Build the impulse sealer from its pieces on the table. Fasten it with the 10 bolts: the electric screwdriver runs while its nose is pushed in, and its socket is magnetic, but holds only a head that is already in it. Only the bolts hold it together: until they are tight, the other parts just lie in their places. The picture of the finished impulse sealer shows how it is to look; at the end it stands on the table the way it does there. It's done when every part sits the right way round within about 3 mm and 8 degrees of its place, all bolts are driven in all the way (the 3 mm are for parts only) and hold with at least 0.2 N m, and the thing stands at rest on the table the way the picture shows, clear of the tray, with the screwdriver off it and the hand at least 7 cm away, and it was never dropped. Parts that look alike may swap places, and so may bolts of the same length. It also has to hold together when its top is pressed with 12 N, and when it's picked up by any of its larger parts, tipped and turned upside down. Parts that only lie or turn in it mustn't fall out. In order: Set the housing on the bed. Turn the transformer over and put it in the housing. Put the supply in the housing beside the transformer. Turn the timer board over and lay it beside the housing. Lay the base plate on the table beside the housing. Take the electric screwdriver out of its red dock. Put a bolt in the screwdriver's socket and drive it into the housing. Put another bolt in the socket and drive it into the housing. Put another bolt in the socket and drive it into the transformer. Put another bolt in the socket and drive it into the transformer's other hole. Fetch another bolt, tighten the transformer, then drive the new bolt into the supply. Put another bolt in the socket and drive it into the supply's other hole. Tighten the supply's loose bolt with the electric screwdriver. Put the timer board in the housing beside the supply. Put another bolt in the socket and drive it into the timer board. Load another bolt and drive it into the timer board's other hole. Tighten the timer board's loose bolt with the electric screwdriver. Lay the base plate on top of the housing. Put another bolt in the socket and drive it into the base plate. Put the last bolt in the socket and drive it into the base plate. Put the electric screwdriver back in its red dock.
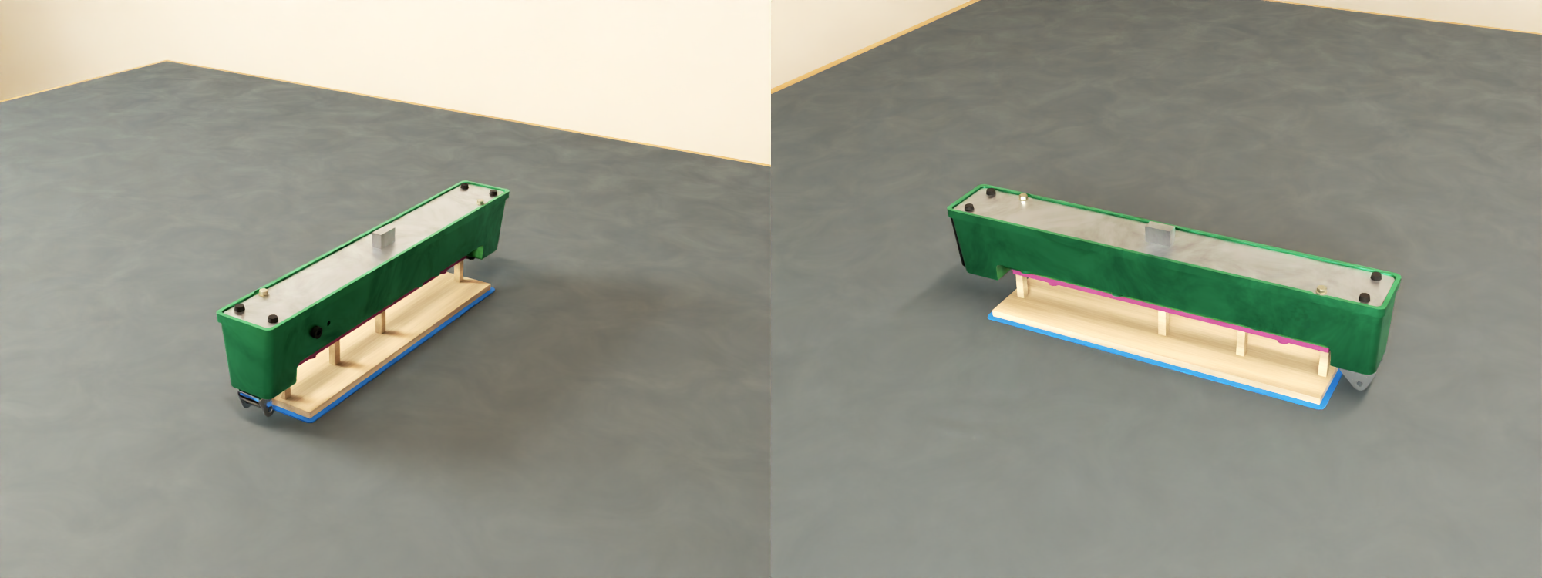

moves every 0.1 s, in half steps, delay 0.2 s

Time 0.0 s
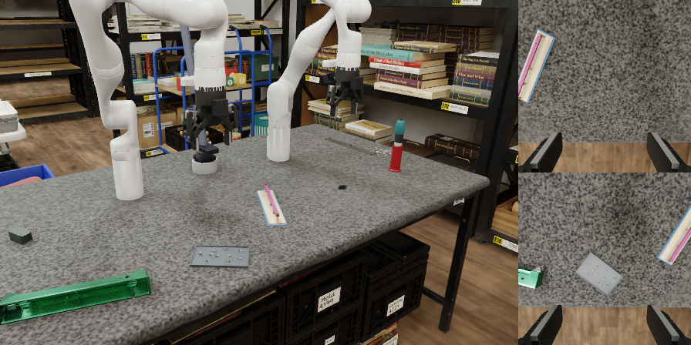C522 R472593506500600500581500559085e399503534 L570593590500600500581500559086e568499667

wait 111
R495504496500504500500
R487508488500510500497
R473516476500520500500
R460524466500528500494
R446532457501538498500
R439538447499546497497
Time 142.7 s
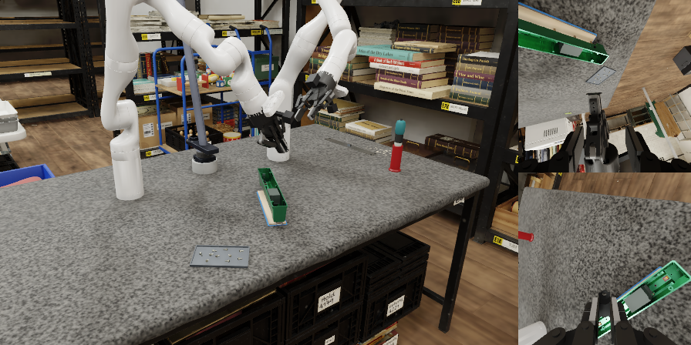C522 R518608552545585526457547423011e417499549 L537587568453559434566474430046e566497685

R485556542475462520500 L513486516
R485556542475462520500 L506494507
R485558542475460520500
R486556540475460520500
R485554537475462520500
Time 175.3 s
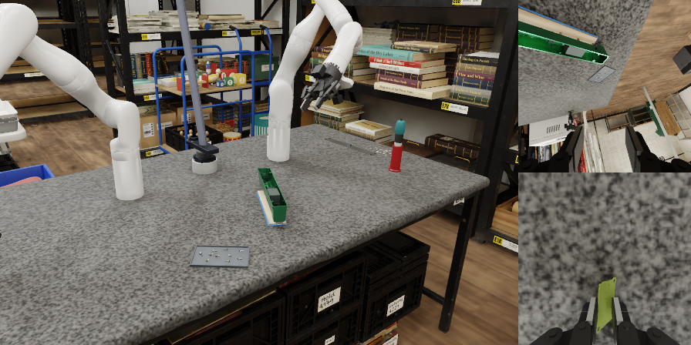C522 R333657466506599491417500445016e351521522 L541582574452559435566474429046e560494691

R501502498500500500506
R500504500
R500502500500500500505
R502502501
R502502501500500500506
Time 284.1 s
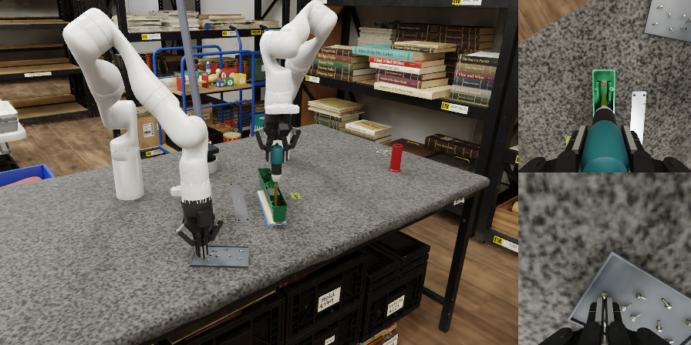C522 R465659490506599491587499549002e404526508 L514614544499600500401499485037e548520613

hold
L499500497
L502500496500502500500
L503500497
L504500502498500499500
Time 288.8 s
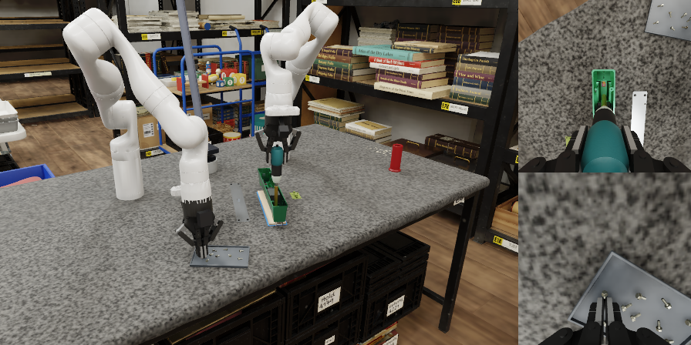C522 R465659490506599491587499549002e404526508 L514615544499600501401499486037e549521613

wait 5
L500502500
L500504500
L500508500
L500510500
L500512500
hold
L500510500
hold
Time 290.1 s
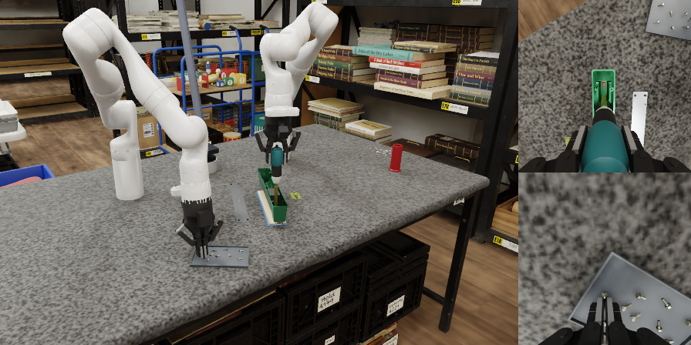C522 R465659490506599491587499549002e404526508 L514615544500600500401500486037e549521613

L500510500
hold
hold
hold
L500510500
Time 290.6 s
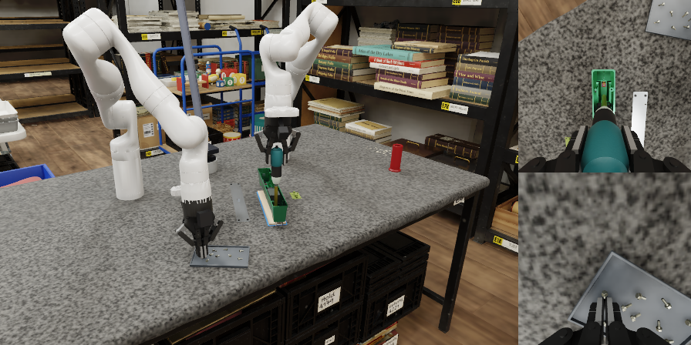C522 R465659490506599491587499549002e404526508 L514615544500600501401500486037e549521612

hold
L500508500
L500502500
L500498500
hold
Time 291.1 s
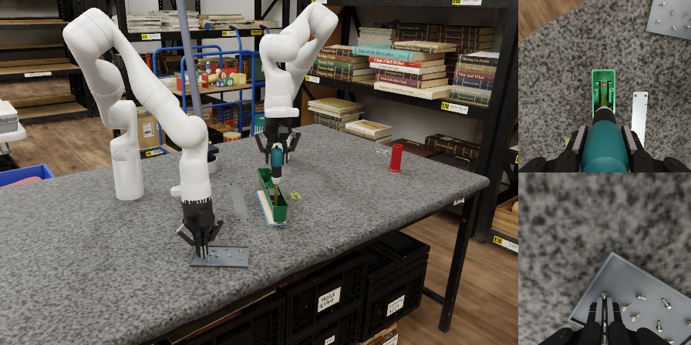C522 R465659490506599491587499549002e404526508 L514616544500600501401500486037e549521612

L500502500
hold
hold
L500502500
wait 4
R500500500 L500504500
R500488500 L500510500
R499474508504504500500 L500514500
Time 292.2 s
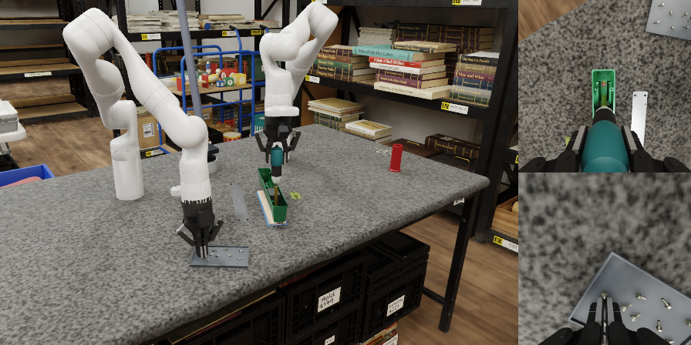C522 R465659490506599491587499549002e404526508 L514615544500600500401500486037e549521613

R499458523514512502500
R500462548527522502500 L500510500
R500474569542532502500
R499486588553540502500
R499486597559544503500 L500510500
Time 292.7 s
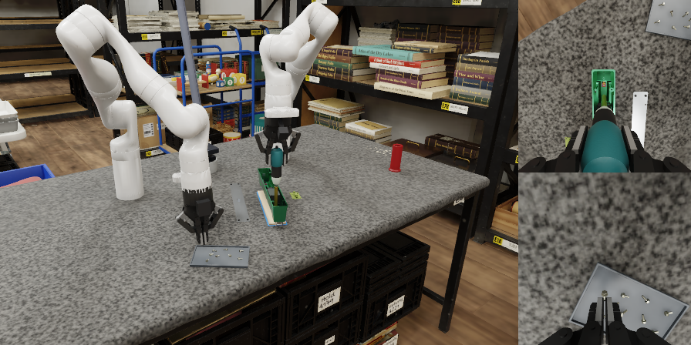C522 R464652497505600504592494538002e400524508 L514616544500600501401500486037e549521612

R503484598559544503500
R502486596561544503500
R502484596561544503500
R501484598560544501500
R501484598560544501500 L500510500
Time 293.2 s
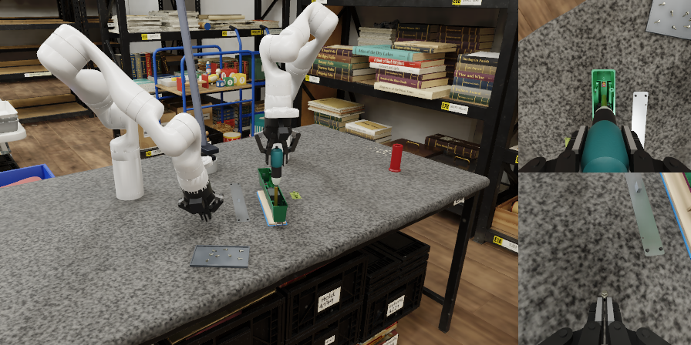C522 R464648522513586549599488494002e391535500 L514616544500600501401500486037e549521612

R502484596560546501500
R503482594559546503500
R503482594559546503500 L500510500
R505484588556542501500
R513488579543534500500
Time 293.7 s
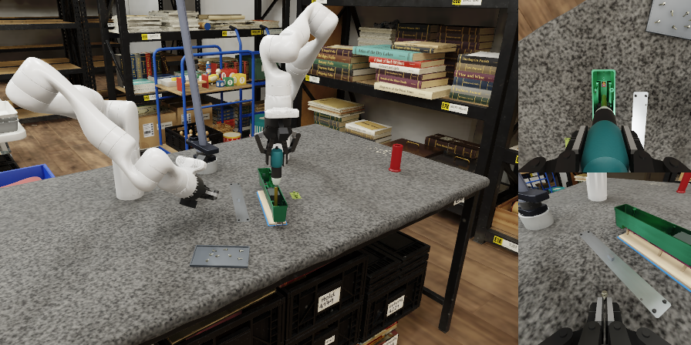C522 R465644547538552576588505453002e375552492 L514616544500600501401500486037e549521612

R520492567528522501500
R522496548
R517498528
hold
R502500505
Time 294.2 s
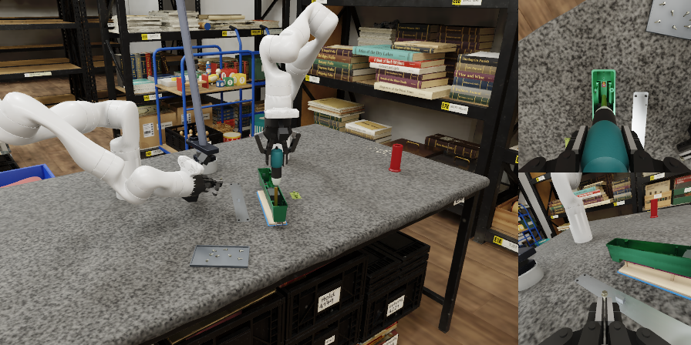C522 R469642564554531578577521439002e363571488 L514616544500600501401500486037e549521612

hold
hold
hold
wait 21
L500500500
L500470500
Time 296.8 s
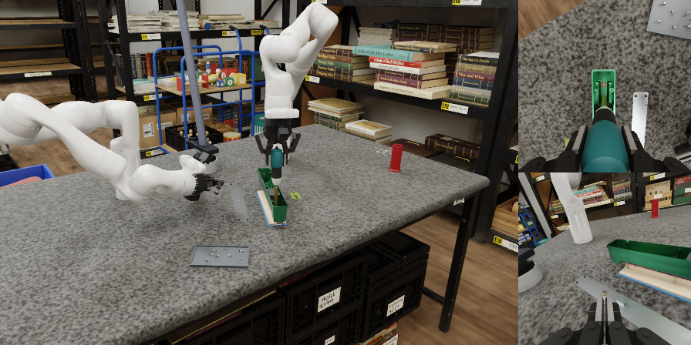C522 R470642565554531578577521439002e364571488 L514616544500600501401500486037e549521612

L500438500
L500422500
L493428501
L485446509500496500500
L470448516500490500500
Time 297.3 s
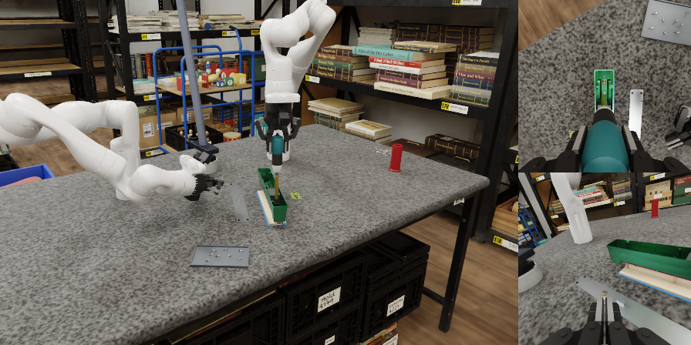C522 R470642565554531578577521439002e364571488 L514605544500600500401500486037e547518615

L445462529500482500500e474480515
L428482540500474500500
L418492549500472500500
L418490549500470500500
L417494550500470500500
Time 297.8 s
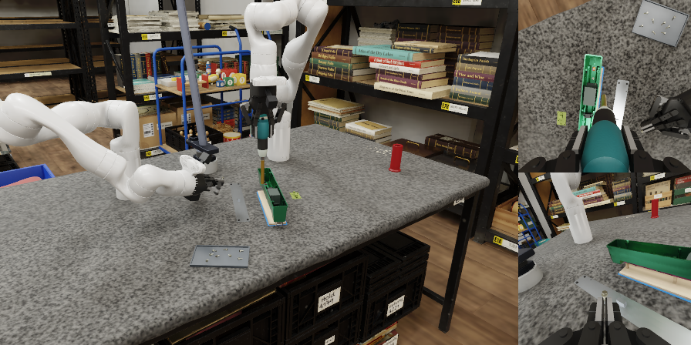C522 R470642565554531578577521439002e364571488 L502596551500600500404500470037e541513619

L416494548500470500500
L414494547500470500500
L420496543500472500500e460492508
L441504534502480501500
L464508520502488501500
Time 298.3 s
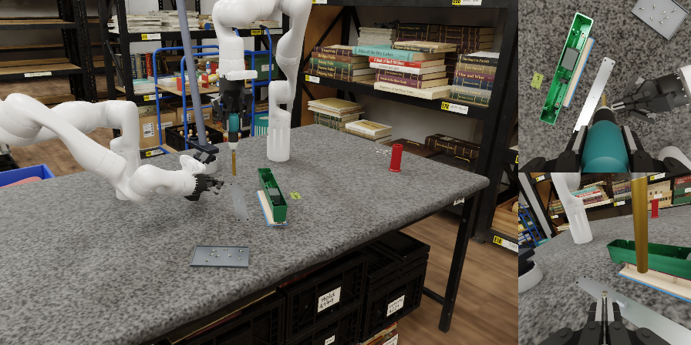C522 R470642565554531578577521439002e364572488 L479595564500600500417500445037e529507625

L486508507
L494502504500498500500
R501498498
hold
hold
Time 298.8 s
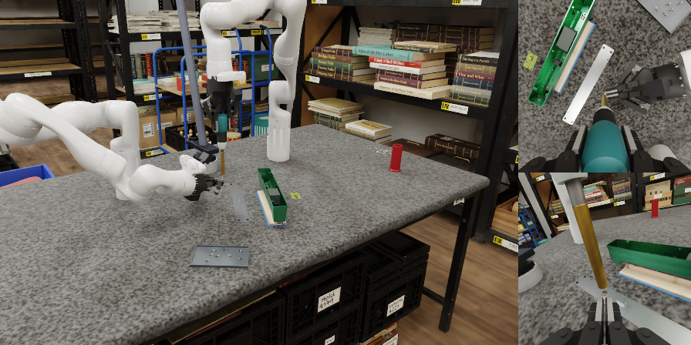C522 R470642565554531578577521439002e364571488 L472596567500600500421500438037e525507625

hold
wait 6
L500500500
L497504501
L497508501
L497508501
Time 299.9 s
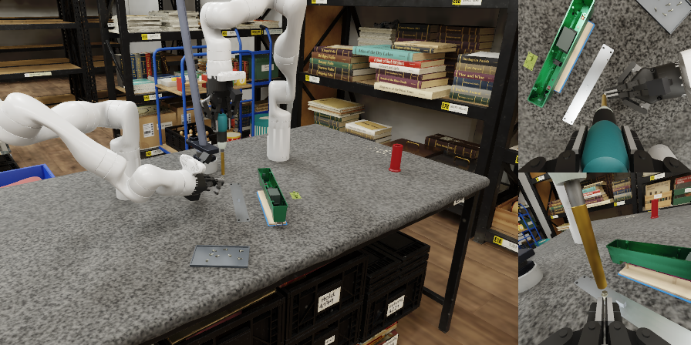C522 R470641565554531578577521439002e364571488 L472596567500600500421500438037e525506625

L498506499
L498504499
L500504500
hold
hold
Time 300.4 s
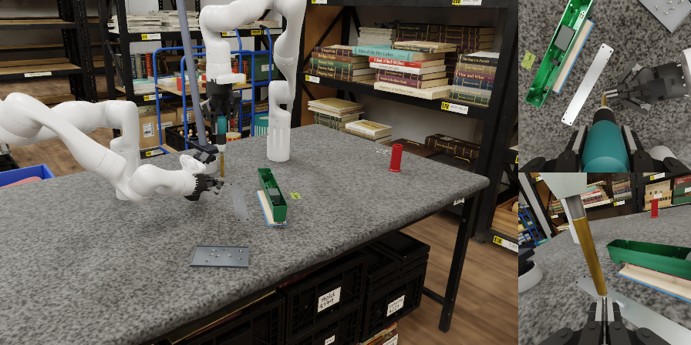C522 R470642565554532578577521439002e364571488 L472598567500600500421500438037e525507624

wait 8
L502500501
L503500499
L505500498
L504502495
L503500497
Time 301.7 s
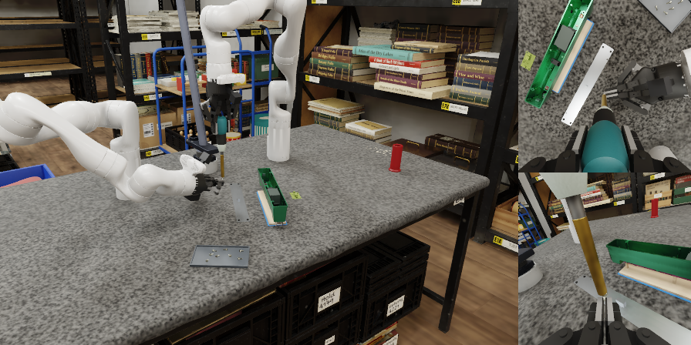C522 R470642565554532578577521439002e365571488 L472598567500600500421500438037e525507625

R500500500499500497500 L503500497
R500500500494500489500
R500498500486500481500 L500500500
R501498498483500478500 L499500502
R500498500485500479500 L497498503499508497500
